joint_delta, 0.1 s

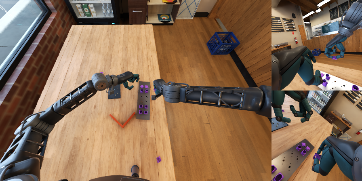R joints 107 38 -126 120 46 -51 87, 498 -93 116, 0 0 -100, 97 26 0, 7, tips 17 31 106, 18 63 107, 6 44 67, -10 42 60. L joints 33 46 -45 113 72 -38 9, 508 44 156, 1 -56 -83, -74 55 -38, 17, tips 17 -24 107, 17 -70 107, 7 -43 74, -10 -40 66. Torso joints 303. Base. Head 7 65. Camera 220 7 685, 42 5 -91, 12 -99 0

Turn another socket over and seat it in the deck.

R476514507485498561404497t500502499i501499499m500500500r500500500 L524499487507463454526501t500501500i500500500m500499499r500500500 B500500500
